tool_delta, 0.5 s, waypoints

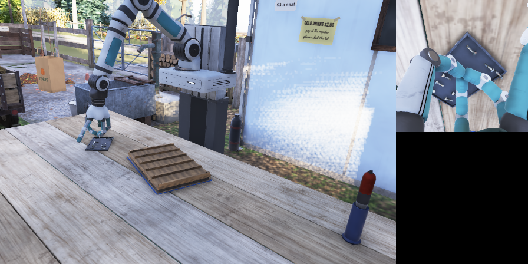R -448 501 1254, -10 100 0, 99 10 -10, 2, tips 0 -7 132, 106 -35 134, 7 5 133, -6 8 134, -107 -35 134. Base. Camera 1293, 2 34 94, 100 -5 0

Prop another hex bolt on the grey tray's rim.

R508519496497509605499t500500500i496502503m497499498r503497498l505501503 B500500500
